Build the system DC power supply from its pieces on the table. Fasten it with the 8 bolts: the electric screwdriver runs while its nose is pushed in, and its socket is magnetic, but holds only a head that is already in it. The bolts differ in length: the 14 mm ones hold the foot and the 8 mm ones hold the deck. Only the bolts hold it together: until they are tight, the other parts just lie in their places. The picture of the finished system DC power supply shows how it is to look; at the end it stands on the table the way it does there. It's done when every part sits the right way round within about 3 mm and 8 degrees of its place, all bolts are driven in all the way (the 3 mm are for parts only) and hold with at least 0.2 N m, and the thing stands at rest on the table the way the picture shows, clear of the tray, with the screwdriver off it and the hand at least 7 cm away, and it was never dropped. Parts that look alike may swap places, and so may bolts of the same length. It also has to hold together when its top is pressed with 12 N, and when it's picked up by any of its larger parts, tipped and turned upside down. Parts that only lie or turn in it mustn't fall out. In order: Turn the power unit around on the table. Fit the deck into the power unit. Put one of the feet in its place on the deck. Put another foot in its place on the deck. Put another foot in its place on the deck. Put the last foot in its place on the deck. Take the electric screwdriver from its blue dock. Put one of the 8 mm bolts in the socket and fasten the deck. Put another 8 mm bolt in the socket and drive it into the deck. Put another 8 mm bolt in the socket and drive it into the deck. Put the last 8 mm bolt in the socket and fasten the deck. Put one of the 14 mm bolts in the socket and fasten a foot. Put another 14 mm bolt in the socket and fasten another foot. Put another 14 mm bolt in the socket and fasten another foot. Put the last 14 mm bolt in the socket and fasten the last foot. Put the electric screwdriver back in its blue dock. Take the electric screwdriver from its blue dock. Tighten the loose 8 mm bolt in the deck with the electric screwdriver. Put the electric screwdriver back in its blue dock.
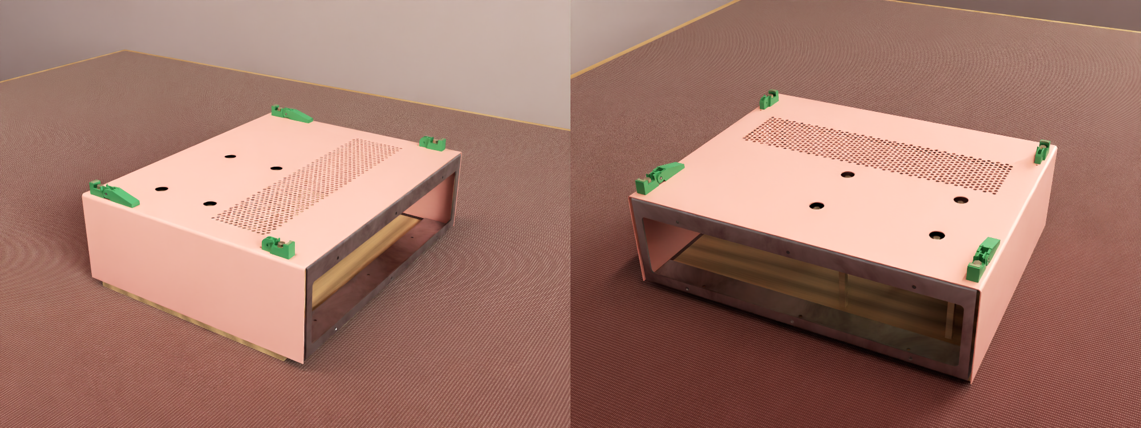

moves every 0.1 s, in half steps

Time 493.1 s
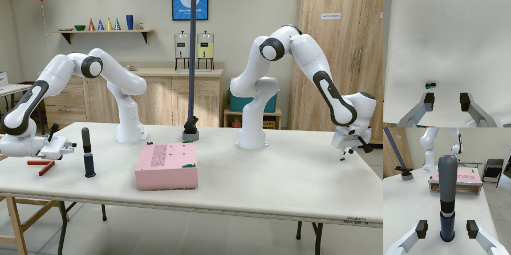C517 R373618571598509516516500401059e370534632 L685637590490598517408497461039e603510609

L559512547505472497500
L539510530503482497500
L524506517502490498500
L510502506
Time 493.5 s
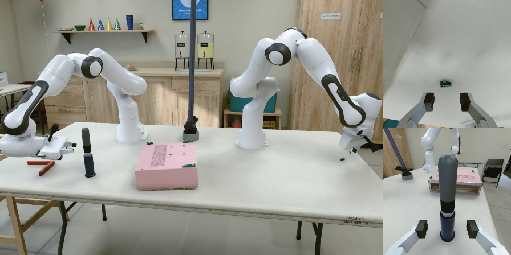C517 R373618571598509516516500401059e370534632 L693639596489598518413499450039e608514607

R500500500 L502500502502498500500
hold
L500500500
hold
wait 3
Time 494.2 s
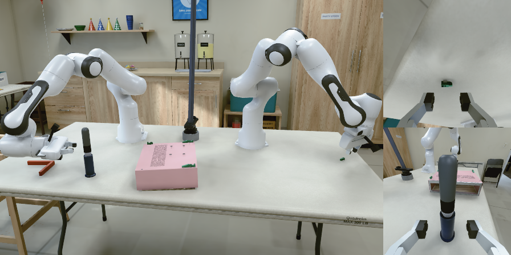C517 R373618571598509516516500401059e370534632 L693639596489598518414500449039e609514606

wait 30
L500500500498500498505
L498502502
L497504507495502497500
L493510514491502496500
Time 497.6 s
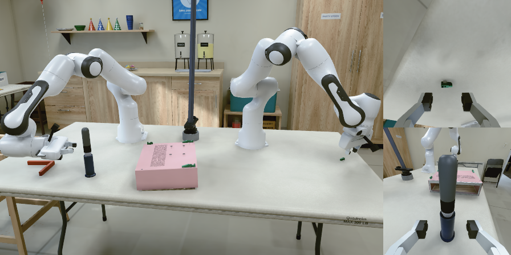C517 R373618571598509516516500401059e370534632 L693639597490598516413500450044e609513607

L488514521484502493500
L484518528479504490500
L482520532477504487500
L482518532479504488503
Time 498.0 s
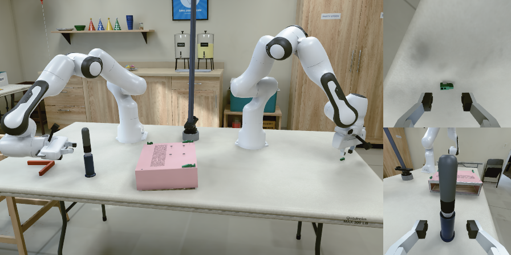C517 R373618571598509516516500401059e370534632 L689643602497600502412499452044e611509613

L485516528483504489500
L490512519488502492496
L494508511493500495500
L499502504
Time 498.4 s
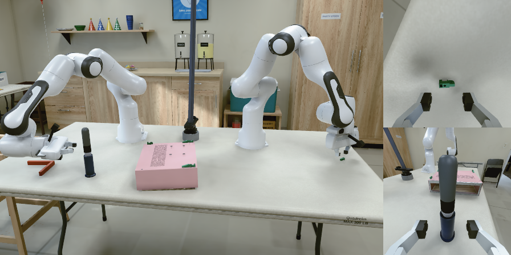C517 R373618571598509516516500401059e370534632 L687645606503600493411500454047e615507618

L498502502
hold
hold
L500500500
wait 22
L500502500
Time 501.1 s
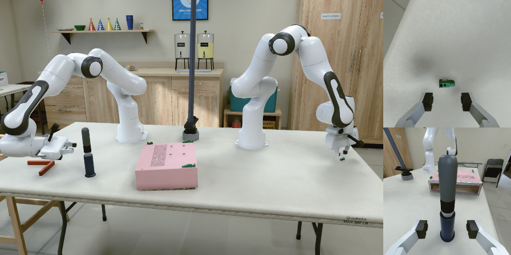C517 R373618571598509516516500401059e370534632 L687646607504600493411500454042e615507618

L500510500498502500500
L500518500
L502524500500502500500
L502522500500502500500
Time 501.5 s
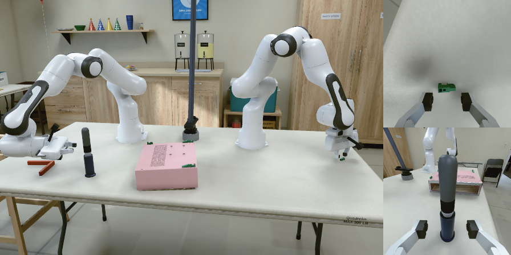C517 R373618571598509516516500401059e370534632 L687648607503600492411499455042e617509616

L500516502
L500508500
L500506498
hold
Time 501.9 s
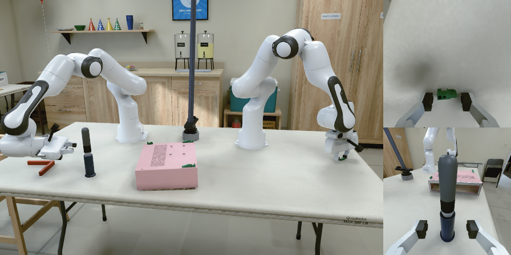C517 R373618571598509516516500401059e370534632 L687651607503600492410499456042e619511615

hold
L500500500
L500500500500500500460
L500500500500500500460
L500500500500500500460
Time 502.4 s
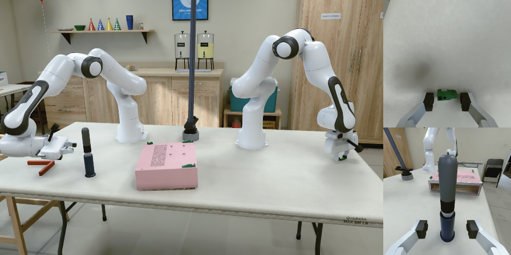C517 R373618571598509516516500401059e370534632 L687652607503600492410499456033e619511615

L500500500500500500467
hold
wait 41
L500494500
L500482500
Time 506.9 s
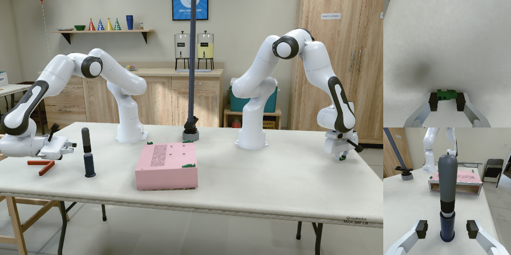C517 R373618571598509516516500401059e370534632 L687651607503600492410499456027e619511616

L490470494501498504500
L473464487502496510500
L448468478504490518500
L428476469505484525500
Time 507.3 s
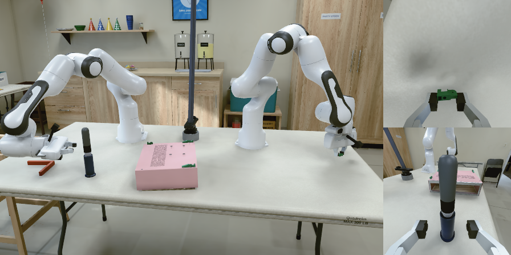C517 R373618571598509516516500401059e370534632 L681644604497600493413493452027e613505619

L412482460506484529500
L407482459506484529500
L405484459508486529500
L405486459508486527500
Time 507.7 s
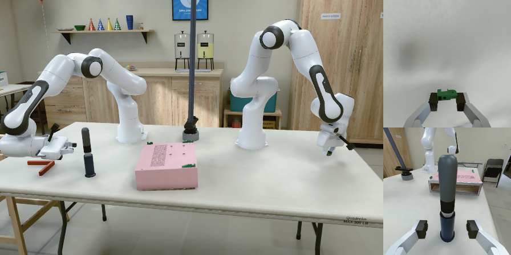C517 R373618571598509516516500401059e370534632 L664641597479598496421481441027e605500622

L403486459507488525500e472486510
L403484459507490523500
L401484460509490523500
L403486459509490523500
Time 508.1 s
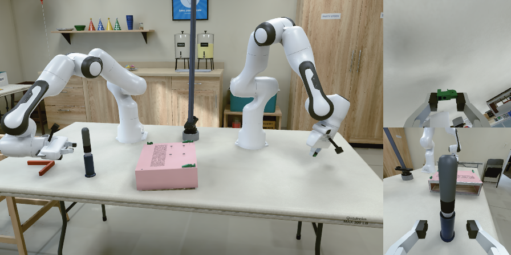C517 R373618571598509516516500401059e370534632 L641638587461592500433471432027e599497626

L404486461509490521500
L402486464509490521500
L400484464508490519500
L402488464508492519500
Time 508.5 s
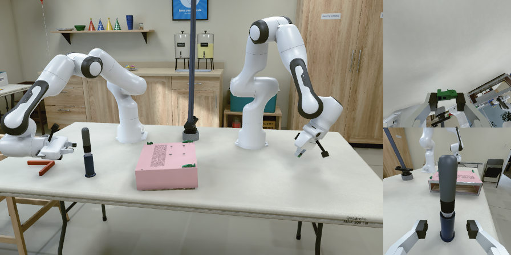C517 R373618571598509516516500401059e370534632 L623635581449586502442468425027e595496628

L403488466508492519500
L401488468508492519500
L399488469508492519500
L400488472508492519500
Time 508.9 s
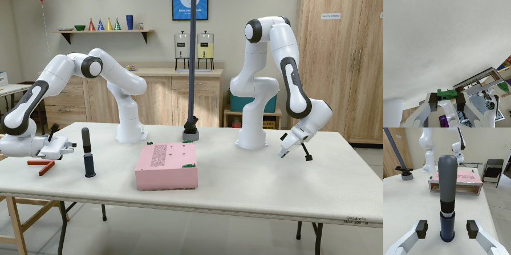C517 R373618571598509516516500401059e370534632 L601632574439579505451466420027e591495628

L400488474510492518500
L398486475510492520500
L395488480510492520500
L394488482510492520500
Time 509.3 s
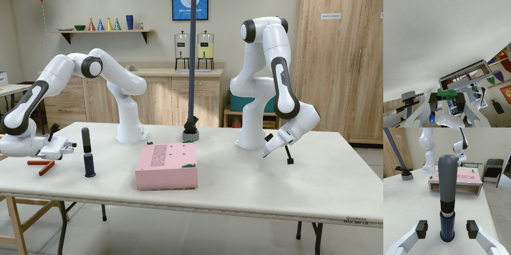C517 R373618571598509516516500401059e370534632 L577629568427568507462468414027e587496626

L394488484512494520500
L396484482512494520500
L396482483515492521500
L397484487515492523500
